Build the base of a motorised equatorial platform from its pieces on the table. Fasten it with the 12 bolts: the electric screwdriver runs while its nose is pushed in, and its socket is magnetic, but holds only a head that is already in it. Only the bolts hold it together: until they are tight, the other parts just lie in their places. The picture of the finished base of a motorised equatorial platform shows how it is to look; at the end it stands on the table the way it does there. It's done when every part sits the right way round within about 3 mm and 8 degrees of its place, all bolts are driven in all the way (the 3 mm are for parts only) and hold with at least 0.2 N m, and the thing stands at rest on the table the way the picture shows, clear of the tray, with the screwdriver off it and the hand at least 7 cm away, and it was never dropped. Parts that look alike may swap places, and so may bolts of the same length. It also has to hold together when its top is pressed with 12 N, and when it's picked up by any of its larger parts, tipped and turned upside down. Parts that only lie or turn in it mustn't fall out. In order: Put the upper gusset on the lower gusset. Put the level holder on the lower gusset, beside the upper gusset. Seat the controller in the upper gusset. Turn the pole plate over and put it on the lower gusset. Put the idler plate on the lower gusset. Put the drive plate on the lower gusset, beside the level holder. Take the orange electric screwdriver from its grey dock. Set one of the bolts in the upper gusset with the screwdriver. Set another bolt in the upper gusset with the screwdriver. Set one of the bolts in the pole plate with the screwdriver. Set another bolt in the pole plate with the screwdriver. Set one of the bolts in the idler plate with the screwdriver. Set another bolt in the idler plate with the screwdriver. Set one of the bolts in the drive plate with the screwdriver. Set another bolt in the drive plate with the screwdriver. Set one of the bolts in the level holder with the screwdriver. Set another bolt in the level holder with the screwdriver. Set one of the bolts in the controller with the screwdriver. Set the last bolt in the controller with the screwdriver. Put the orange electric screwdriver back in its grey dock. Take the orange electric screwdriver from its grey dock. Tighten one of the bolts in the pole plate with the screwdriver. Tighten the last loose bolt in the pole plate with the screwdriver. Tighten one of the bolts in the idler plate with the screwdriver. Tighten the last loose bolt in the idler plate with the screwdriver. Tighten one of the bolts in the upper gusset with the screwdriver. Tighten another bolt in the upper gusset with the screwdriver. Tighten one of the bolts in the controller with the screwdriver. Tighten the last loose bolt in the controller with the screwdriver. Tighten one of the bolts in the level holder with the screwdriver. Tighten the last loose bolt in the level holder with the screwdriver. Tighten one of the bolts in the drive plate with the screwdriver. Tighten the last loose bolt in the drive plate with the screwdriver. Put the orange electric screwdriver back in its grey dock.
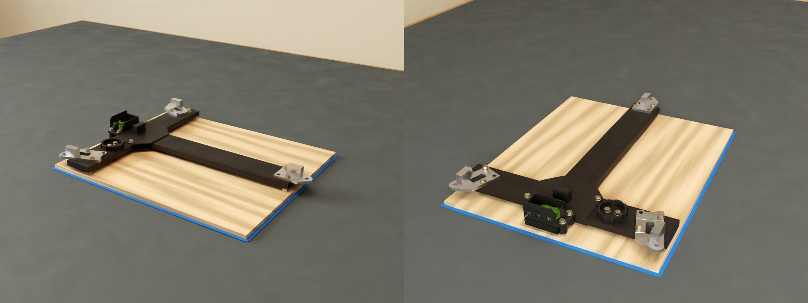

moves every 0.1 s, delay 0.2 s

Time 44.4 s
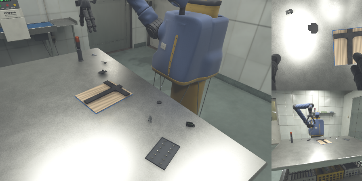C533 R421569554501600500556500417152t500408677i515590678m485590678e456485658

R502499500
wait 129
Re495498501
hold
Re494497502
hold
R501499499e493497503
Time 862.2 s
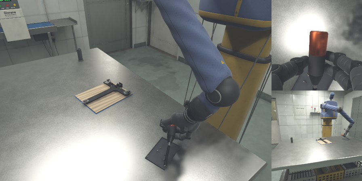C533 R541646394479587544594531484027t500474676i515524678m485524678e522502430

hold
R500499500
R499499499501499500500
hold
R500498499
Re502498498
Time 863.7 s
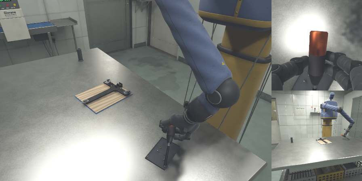C533 R540646394479587545594531485027t500474676i515524678m485524677e523501429

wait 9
R500498501499500499500
R499499501498501495500
R497499501498503491500
R498499501497505488500
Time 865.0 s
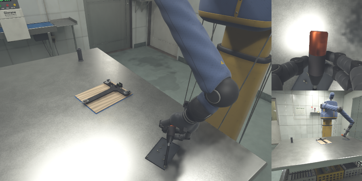C533 R540646394480587544594529485027t500474676i515524678m485524678e522501430

R498498501495507486500m500485495
R498498500495508484500
R498498500495508484500
R499498500495507484500
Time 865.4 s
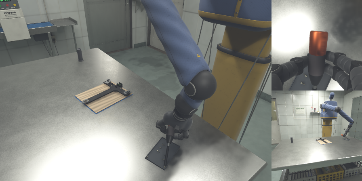C533 R539647394500592540597510476027t500474676i515524678m485524677e510501438

R499498501495507484500
R499498501495508484500
R499499500495508484500
R499499501496508484500i500484495
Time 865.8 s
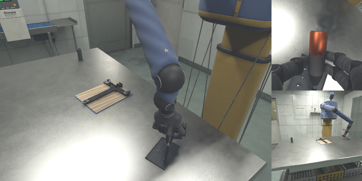C533 R539647394528591531592483465027t500474676i515524678m485524677e494506455

R499499501496508484500
R499499500495508484500
R499500501495508484500
R500499501495508484500
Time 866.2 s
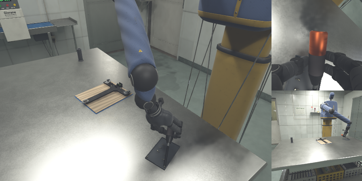C533 R538647394549584522583463458027t500474676i515523678m485524677e489511465

R500499501495508484500
R499500501495508485500
R500500501496507485500
R500500501496508484500
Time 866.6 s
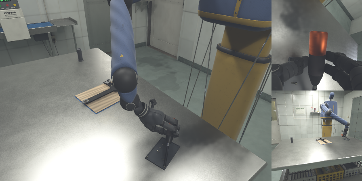C533 R538647394569571509566442453027t500474676i515523678m485523677e484519477

R501500501495508485500
R500500502496506488500
R500499501498503493500
R502499500500500501500
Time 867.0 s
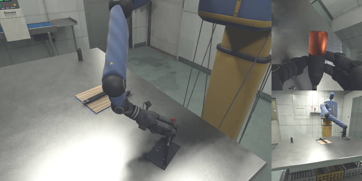C533 R538647394585553496544425451027t500474676i515523678m485523677e485530487

R503497499502497507500
R502496499503495511500
R502497499504494513500
R502497499504493514500e502477477
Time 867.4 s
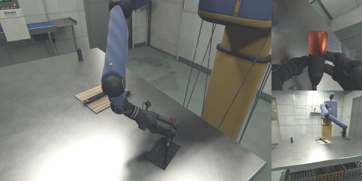C533 R538647394582557498549428451027t500474676i515523678m485523677e484530486

R502497499504493513500
R502497498504495511500
R502497499503496508500
R502495500501498505500
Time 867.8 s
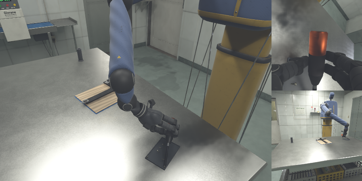C533 R538647394568572510567443453027t500474676i515523678m485523677e485520477

R501494502
R501493505
R499493507
R497493510
